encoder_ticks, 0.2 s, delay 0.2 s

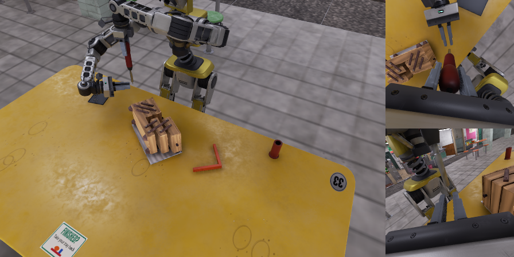R joints 50 44 -66 77 -37 103 -102, 335 -148 157, -70 70 -13, 71 70 -3, 14. L joints 117 -7 -84 83 -64 94 23, 314 -128 353, 1 -2 -100, -94 -34 -1, 34. Torso joints 398. Base. Camera 1148 668 1008, -60 -32 -73, -47 88 0
2613,2553,1298,2929,1630,3220,889,14,3385,1963,1089,2992,1324,3112,2307,34,398,0,0,2048

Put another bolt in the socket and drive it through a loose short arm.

2672,2614,1260,2940,1553,3205,1064,14,3380,2012,1089,2979,1321,3141,2252,0,398,0,0,2048
